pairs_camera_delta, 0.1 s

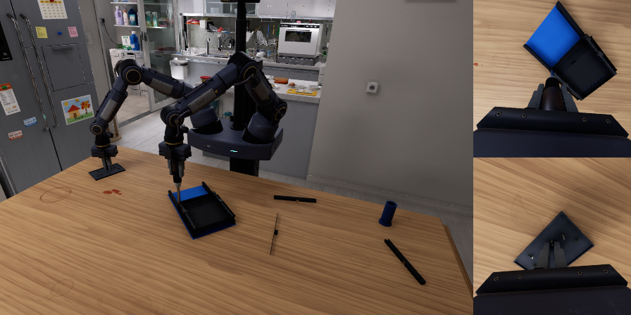R -656 53 1409, -2 89 46, 100 -1 7, 8. L -229 58 1055, -3 89 46, 93 20 -32, 32. Base. Camera 723, 3 -89 -46

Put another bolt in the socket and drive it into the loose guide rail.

R: position x=+0 y=+1 z=+1 rotation rx=+0.1 ry=+0.0 rz=+0.0 grip=-8 | L: position x=+1 y=+4 z=+2 rotation rx=+0.0 ry=+0.2 rz=-0.3 grip=-32 | base forward=+0 left=+0 turn_left=+0.0
